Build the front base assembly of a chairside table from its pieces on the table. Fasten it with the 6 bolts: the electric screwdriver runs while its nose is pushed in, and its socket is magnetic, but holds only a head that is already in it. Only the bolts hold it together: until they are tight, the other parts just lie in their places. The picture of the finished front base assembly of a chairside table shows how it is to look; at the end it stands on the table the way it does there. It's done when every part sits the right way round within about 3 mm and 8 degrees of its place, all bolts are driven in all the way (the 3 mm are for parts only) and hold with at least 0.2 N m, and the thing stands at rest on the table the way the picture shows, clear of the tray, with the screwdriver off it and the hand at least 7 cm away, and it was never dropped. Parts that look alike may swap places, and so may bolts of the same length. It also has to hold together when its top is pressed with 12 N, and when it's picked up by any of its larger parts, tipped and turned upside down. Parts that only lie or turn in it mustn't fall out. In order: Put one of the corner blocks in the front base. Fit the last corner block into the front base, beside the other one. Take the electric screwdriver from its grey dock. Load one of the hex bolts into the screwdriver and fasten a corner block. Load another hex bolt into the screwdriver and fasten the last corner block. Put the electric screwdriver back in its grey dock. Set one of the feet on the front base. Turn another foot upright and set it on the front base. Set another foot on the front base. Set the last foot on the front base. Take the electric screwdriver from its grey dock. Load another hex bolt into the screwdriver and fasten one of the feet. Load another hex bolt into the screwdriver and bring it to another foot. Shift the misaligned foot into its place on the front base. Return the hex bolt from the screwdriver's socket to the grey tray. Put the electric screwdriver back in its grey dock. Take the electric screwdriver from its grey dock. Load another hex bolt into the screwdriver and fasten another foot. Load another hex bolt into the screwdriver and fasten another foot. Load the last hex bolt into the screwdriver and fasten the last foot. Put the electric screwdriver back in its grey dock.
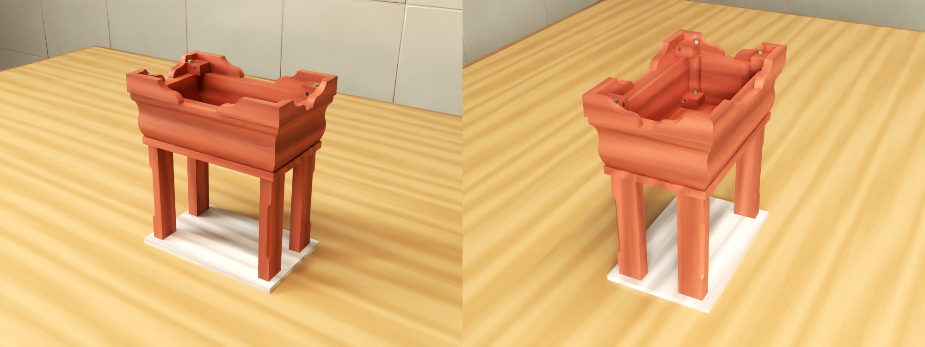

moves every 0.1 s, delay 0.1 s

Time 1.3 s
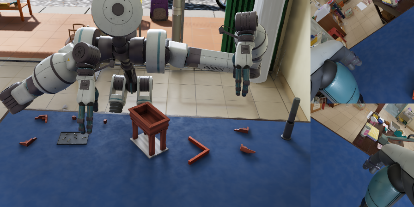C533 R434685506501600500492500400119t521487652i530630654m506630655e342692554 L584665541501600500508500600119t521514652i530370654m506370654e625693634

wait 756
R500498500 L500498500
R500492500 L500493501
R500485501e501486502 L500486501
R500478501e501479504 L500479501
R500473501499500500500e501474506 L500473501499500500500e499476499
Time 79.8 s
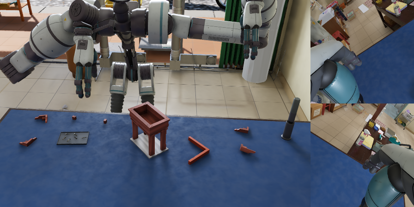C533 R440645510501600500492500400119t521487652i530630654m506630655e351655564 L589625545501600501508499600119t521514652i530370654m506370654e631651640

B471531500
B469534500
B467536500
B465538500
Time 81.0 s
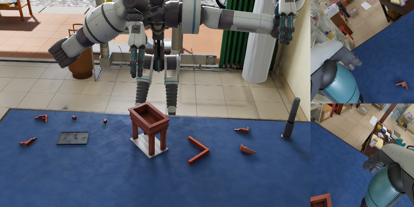C533 R484645545500600500492500400119t521487652i530630654m506630655e394655597 L633625580501600500508500600119t521514652i530370654m506370654e674652674

B491509500
hold
hold
hold
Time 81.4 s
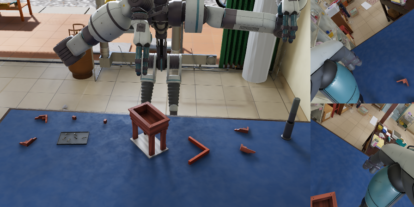C533 R486645546501600500492500400119t521487652i530630654m506630655e397655599 L636625581501600500508500600119t521514652i530370654m506370654e676652676

hold
hold
hold
hold
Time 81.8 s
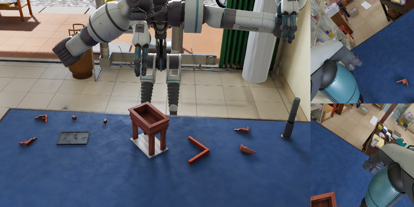C533 R486645546501600500492500400119t521487652i530630654m506630655e397655599 L635625581501600500508499600119t521514652i530370654m506370654e676651676

hold
hold
hold
hold
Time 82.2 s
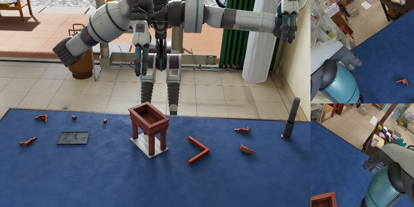C533 R486645546501600500492500400119t521487652i530630654m506630655e397655599 L635625581501600501508499600119t521514652i530370654m506370654e676651676

hold
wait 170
Ri499500500m500492500
Ri496500500m500468494
Ri493500499m501438471
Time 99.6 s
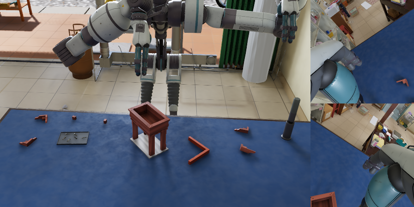C533 R486645546501600500492500400116t521486652i528629654m506618654e397655599 L635625581501600500508499600119t521514652i530370654m506370654e676651676

Ri493500499m502437446
Rm502462452
Rm501487473
Rm501497491
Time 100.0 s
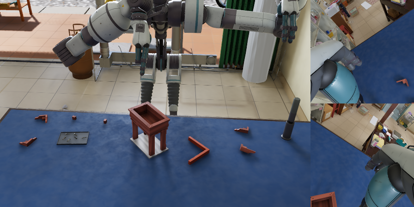C533 R486645546501600500492500400085t521486652i522629653m508555599e397655599 L635625581501600500508499600119t521514652i530370654m506370654e676651676

Rm501499493
hold
Rm500500497
hold
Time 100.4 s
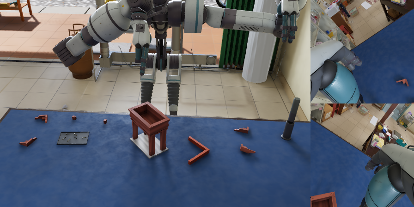C533 R486645546501600500492500400085t521486652i522629653m508554593e397655599 L635625581501600500508499600119t521514652i530370654m506370654e676651676

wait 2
R499503502500498502500t500502501i500491502e496496502
R495512508502493507500t500506501i500487502e484485507
R491521515503487514500t500509501i500486501e474472512
R488526520505481519500t500511501i500489500e470461515
R487526521506477521500t500511501i500490500e473453516
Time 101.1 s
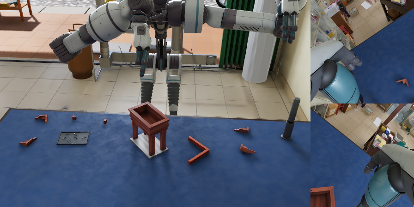C533 R483651550487599502505503400071t521492653i522614654m508554593e388645603 L635625581501600501508499600119t521514652i530370654m506370654e676651676

R487526520508476522500i500490500e478451516
R488526518508476522500t500504498i500489500e485451514
R490524517509475521500t500506499i500489500e493462509
R490527517510476521500t500509499i500489500
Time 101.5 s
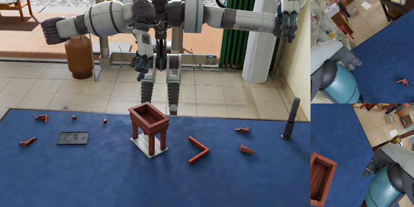C533 R477662558455589502534519408054t522503653i522601654m508554593e382627608 L635625581501600501508499600119t521514652i530370654m506370654e677652676

R492521515510475520500t500510500i501489500e503480502
R491524515511475520500t500511500i501489500e504479502
R491521515511476520500t500511500i501489500
R491525517512476519500t500511500i500496500
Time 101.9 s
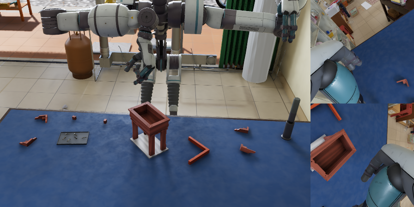C533 R472670564432573493554544429035t522515653i523588655m508554593e384621608 L635625581501600500508500600119t521514652i530370654m506370654e677651676

R491520515512475519500t500511500i500496500
R491522515513475519500t500510500e505498497
R491521515513475518500t500510500e508484498
R491520516514476518500t500503499i500495499e508481499
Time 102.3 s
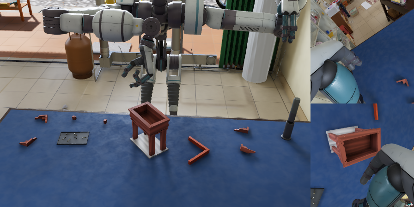C533 R468679570419555477559570459019t522528653i523583655m508554593e386620607 L635626581501600501508499600119t521514652i530370654m506370654e677652676

R491516515514476517500t501511497i502485496m500500497
R490524516516476517500t502520494i504476492m500499496
R489520514516475516500t502521494i504479493m500500496e503502498
R488518514516475515500t501513497i502491497m500500496
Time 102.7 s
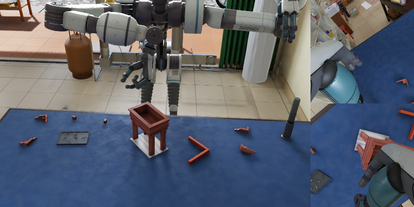C533 R464687576419541458547588495000t523545649i526563649m508554590e389617606 L635625581501600500508499600119t521514652i530370654m506370654e677651676

R488518516516475515500t498488504i496520506m500500503
R489517516517476515500i496519506m500500505
R489518515518476515500m500500503e504495498
R489518514518476514500m500500502e508480500
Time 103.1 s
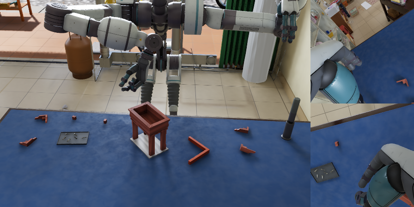C533 R459694581430537439523593530009t521537652i523579655m509554592e389617606 L635625581501600500508500600119t521514652i530370654m506370654e677651676

R488516513518476513500t500499501m500500501
R487519515520476513500
R487516515520476513500e498500502
R486516514521476512500
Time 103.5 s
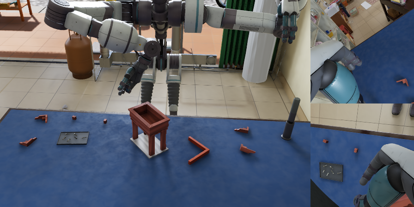C533 R455701586446543427491583556013t521534653i523581655m509554593e390613607 L635625581501600501508499600119t521514652i530370654m506370654e677651676

R487516513521477511500
R487514512521477511500
R487519513521477511500e497501500
R487519513522476510500
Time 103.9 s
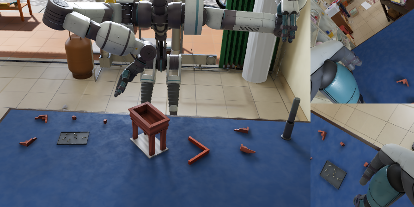C533 R451709592464558427458560568012t521534653i523581655m509554593e388614608 L635625581501600500508500600119t521514652i530370654m506370654e677651676

R486519513523477509500
R484522515524477509500
R484520515523477508500
R484521515523478508500e490510504
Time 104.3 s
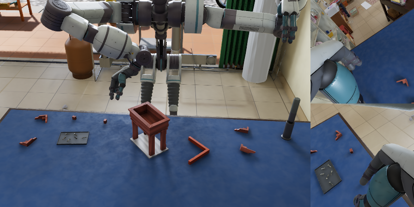C533 R445718598479576439429531563012t521534653i523581655m509554593e384615610 L635625581501600500508499600119t521514652i530370654m506370654e676652676

R484524515524478507500
R485527514524479506500
R485528512522481505500
R487527509517485504500
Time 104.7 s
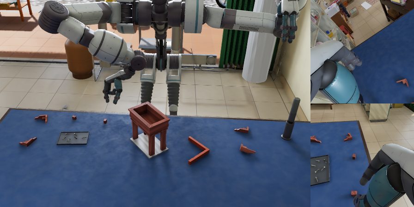C533 R439729605487592462410506544012t521534653i523581655m509554593e381620611 L635625581501600500508500600119t521514652i530370654m506370654e676652676

R491525503510491503500
R496520499504496501500
R499511498
hold
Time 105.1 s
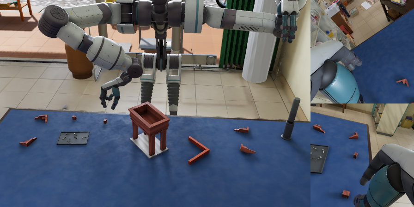C533 R436738607488596473406498533012t521534653i523581655m509554593e381624610 L635625581501600500508499600119t521514652i530370654m506370654e676651676

hold
hold
hold
hold
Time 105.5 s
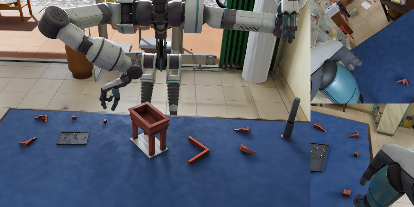C533 R436738607489595472406498534012t521534653i523581655m509554593e381624610 L635625581501600500508499600119t521514652i530370654m506370654e676651676

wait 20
R498503498
R494509495
R490515492
R490520491
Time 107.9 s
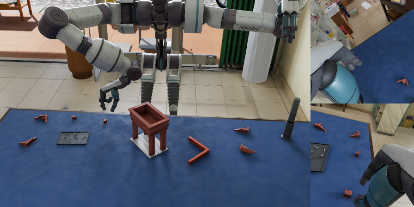C533 R434742605489595473406498534012t521534653i523581655m509554593e380626610 L635625581501600500508499600119t521514652i530370654m506370654e676651676

R491522492
R494522493500500501500
R497520493
R498517495
